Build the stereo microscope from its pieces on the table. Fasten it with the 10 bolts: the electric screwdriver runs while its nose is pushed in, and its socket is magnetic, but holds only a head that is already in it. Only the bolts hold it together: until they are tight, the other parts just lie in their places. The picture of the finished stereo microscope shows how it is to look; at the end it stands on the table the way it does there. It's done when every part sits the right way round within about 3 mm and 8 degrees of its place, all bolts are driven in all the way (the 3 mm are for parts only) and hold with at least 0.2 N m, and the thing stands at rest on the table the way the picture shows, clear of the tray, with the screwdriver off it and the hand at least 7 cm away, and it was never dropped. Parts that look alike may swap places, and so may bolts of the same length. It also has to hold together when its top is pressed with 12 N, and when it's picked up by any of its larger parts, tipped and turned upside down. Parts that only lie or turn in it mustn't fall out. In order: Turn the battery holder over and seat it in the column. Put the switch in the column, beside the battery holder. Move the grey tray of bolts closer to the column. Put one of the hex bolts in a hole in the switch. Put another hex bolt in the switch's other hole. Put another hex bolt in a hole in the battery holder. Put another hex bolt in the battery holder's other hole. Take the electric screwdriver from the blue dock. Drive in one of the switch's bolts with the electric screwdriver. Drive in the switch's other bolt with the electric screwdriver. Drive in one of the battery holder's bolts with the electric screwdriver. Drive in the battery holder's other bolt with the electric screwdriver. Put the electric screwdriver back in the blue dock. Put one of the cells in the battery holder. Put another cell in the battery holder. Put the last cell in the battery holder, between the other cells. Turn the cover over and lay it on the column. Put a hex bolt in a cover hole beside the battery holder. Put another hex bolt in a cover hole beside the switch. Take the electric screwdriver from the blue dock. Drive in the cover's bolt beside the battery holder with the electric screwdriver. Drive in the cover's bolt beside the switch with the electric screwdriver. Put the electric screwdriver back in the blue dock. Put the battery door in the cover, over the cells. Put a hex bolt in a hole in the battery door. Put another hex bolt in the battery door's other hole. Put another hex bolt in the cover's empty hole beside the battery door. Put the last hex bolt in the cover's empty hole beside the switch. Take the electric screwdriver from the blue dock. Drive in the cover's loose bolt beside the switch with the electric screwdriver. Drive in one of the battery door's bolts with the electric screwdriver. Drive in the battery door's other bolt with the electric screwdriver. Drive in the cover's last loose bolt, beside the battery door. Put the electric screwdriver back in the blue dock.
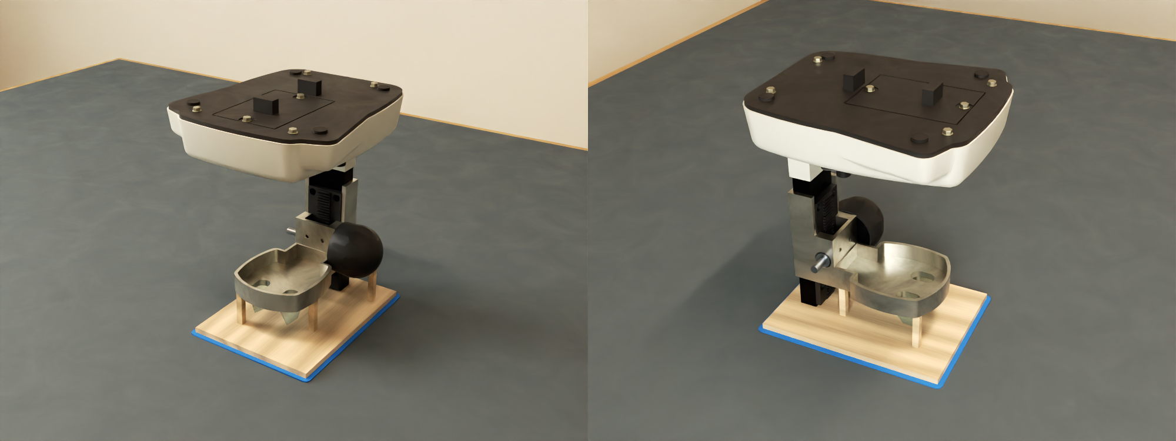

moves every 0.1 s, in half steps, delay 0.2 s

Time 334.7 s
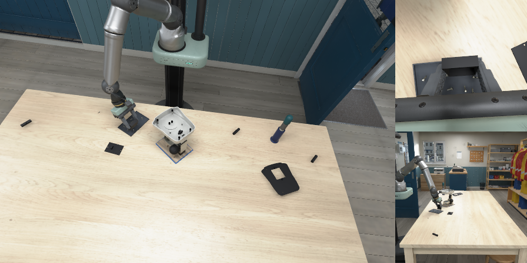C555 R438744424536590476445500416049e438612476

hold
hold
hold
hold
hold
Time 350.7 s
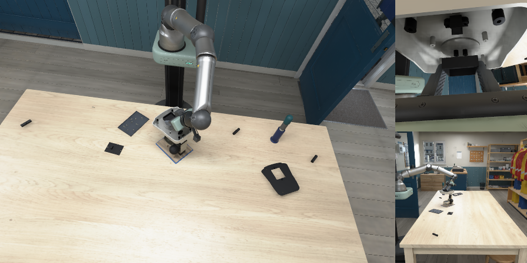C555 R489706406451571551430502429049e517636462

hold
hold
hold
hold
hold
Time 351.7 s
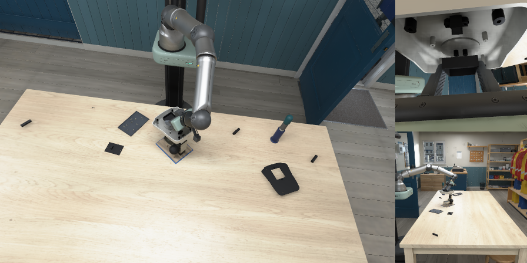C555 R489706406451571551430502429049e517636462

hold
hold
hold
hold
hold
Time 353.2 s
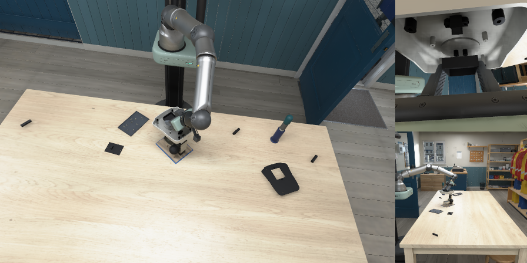C555 R489706406451571551430502429049e517636462

hold
hold
hold
hold
hold
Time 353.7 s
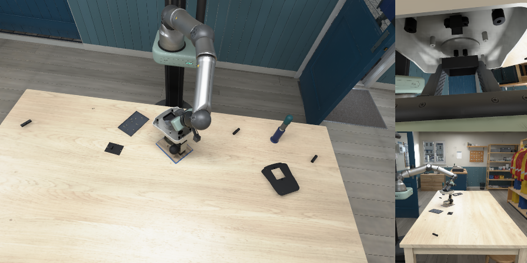C555 R489706406451571551430502429049e517636462

hold
hold
hold
hold
hold
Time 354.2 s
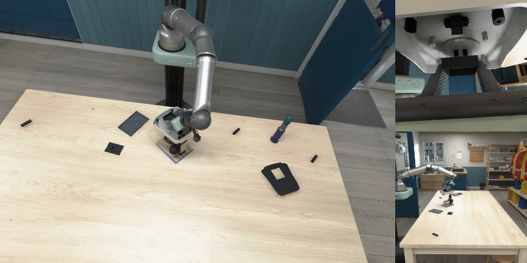C555 R489706406451571551430502429049e517636462

hold
hold
hold
hold
hold
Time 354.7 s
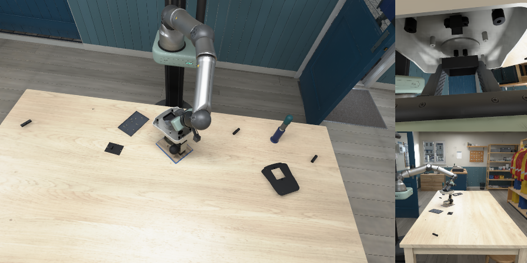C555 R489706406451571551430502429049e517636462

hold
hold
hold
hold
hold
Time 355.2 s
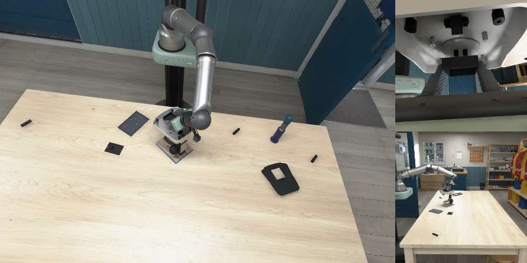C555 R489706406451571551430502429049e517636462

hold
hold
hold
hold
hold
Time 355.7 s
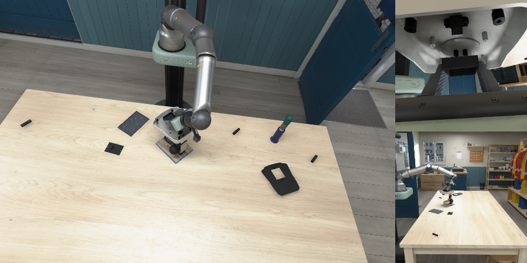C555 R489706406451571551430502429049e517636462

hold
hold
hold
hold
hold
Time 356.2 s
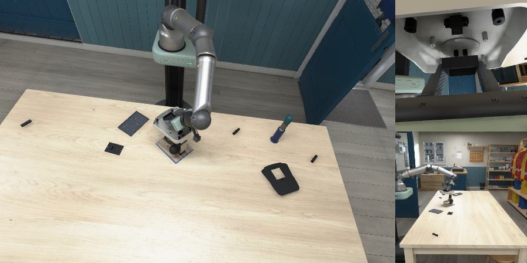C555 R489706406451571551430502429049e517636462

hold
hold
hold
hold
hold
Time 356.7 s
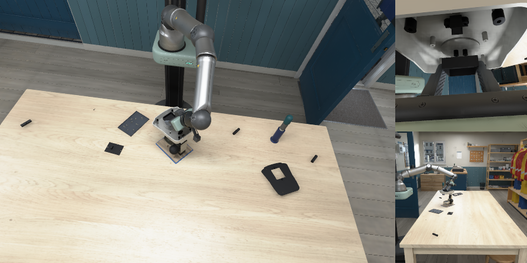C555 R489706406451571551430502429049e517636462

hold
hold
hold
hold
hold
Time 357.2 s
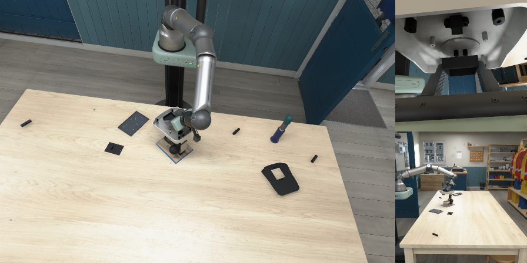C555 R489706406451571551430502429049e517636462

hold
hold
hold
hold
hold
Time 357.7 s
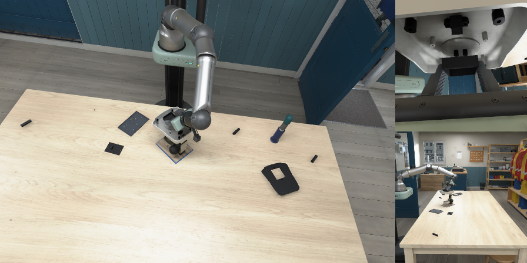C555 R489706406451571551430502429049e517636462

R498502501
R498508501
R498512501
R500514500
R500512500
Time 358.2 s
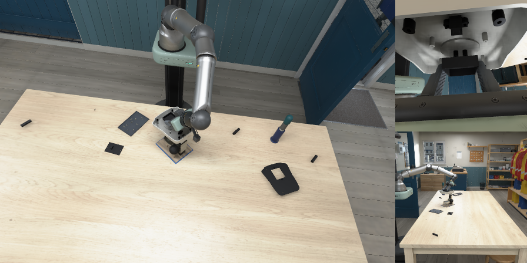C555 R489707406451571550430502429049e517636462

R500510500
hold
R500502500
hold
hold
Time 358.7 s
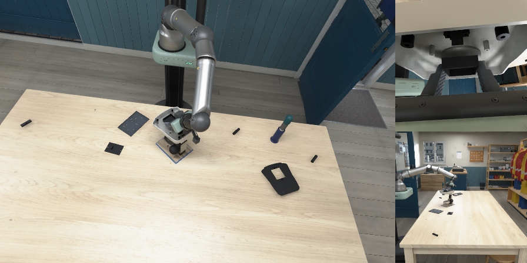C555 R489709406451571551430502429049e517637461

hold
hold
hold
hold
hold
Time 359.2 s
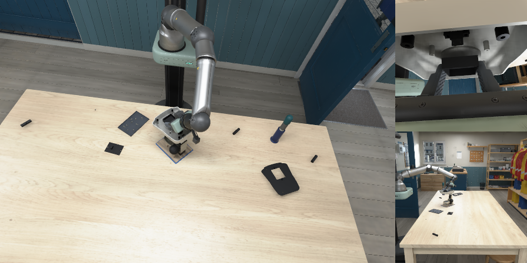C555 R489709406451571551430502429049e517637461

hold
hold
hold
hold
hold
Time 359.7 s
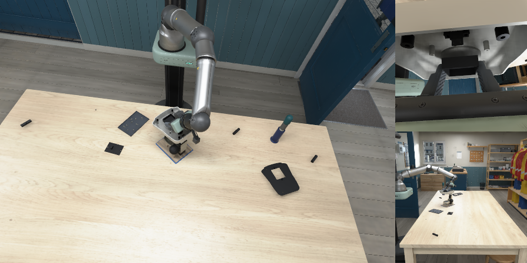C555 R489709406451571551430502429049e517637461

hold
hold
hold
hold
hold
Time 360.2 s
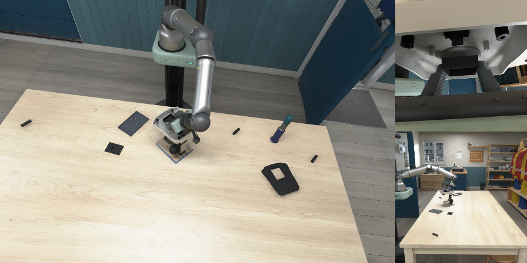C555 R489709406451571551430502429049e517637461

hold
hold
hold
hold
R500500500500500500514
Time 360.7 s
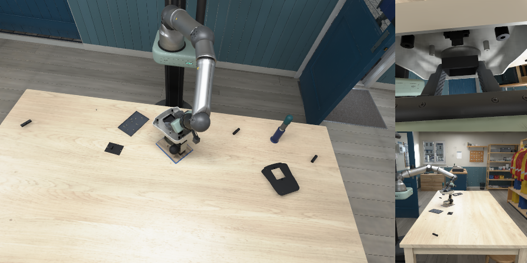C555 R489709406451571551430502429049e517637461

R500500500500500500512
hold
hold
hold
hold
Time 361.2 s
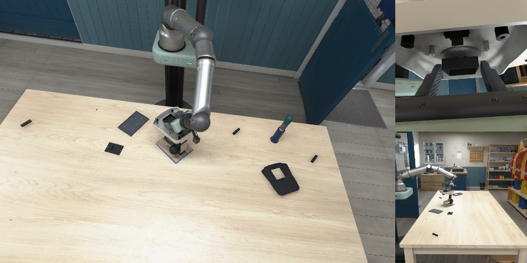C555 R489709406451571551430502429061e517637461

hold
hold
hold
hold
hold
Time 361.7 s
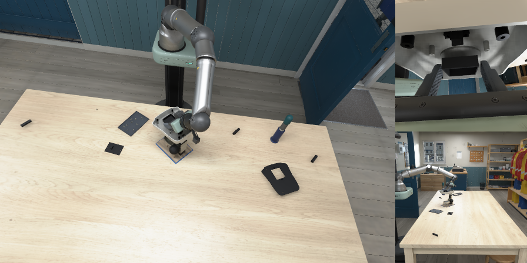C555 R489709406451571551430502429061e517637461

hold
hold
hold
hold
hold
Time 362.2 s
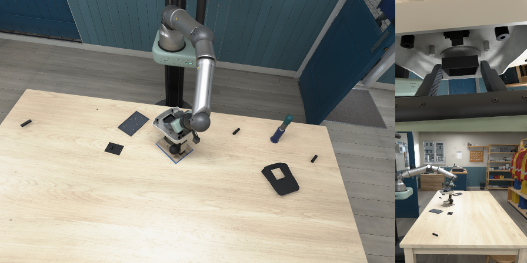C555 R489709406451571551430502429061e517637461

hold
hold
hold
hold
hold
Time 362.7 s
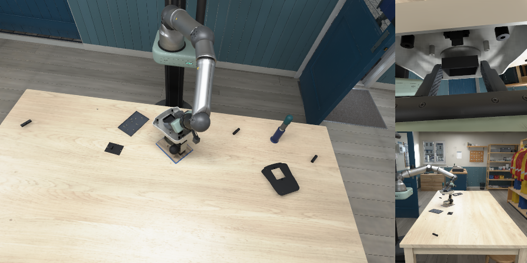C555 R489709406451571551430502429061e517637461

hold
hold
hold
hold
hold
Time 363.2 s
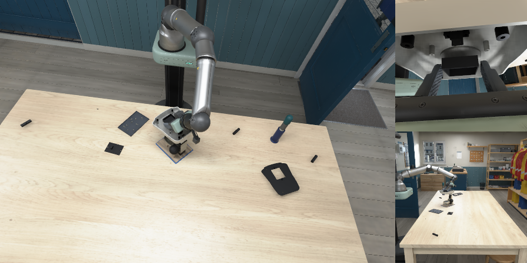C555 R489709406451571551430502429061e517637461

hold
hold
hold
hold
hold
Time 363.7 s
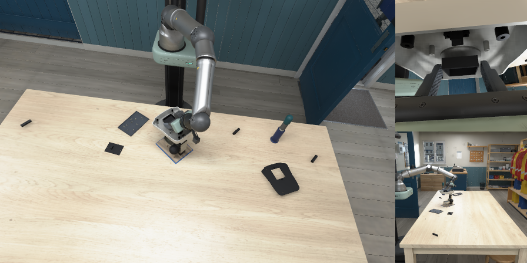C555 R489709406451571551430502429061e517637461

hold
hold
hold
hold
hold
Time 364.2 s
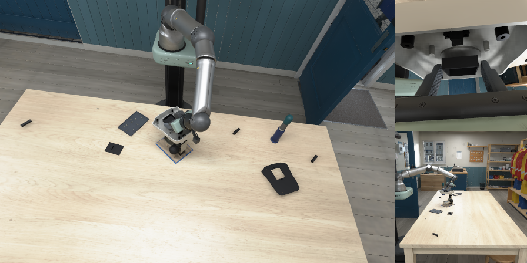C555 R489709406451571551430502429061e517637461

hold
hold
hold
hold
hold
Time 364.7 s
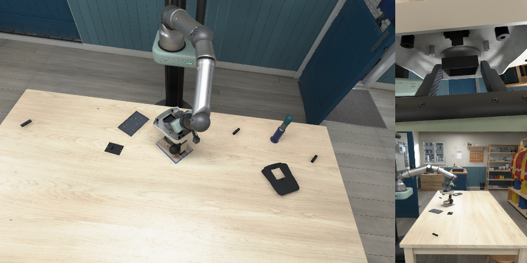C555 R489709406451571551430502429061e517637461

hold
hold
hold
hold
hold
